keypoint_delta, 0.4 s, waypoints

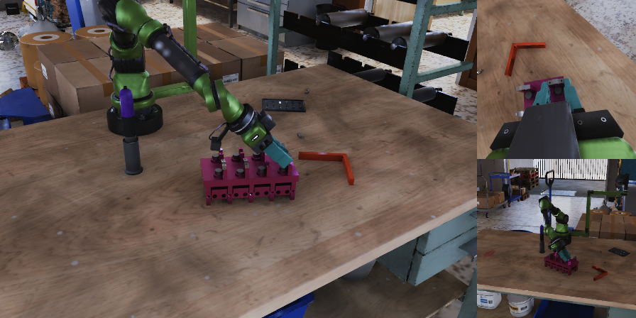R 113 518 929, 70 71 10, 15 0 -99, 30. Camera 631, 1 49 87, 100 -2 0

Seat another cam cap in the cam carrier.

R500508500501500496499500504
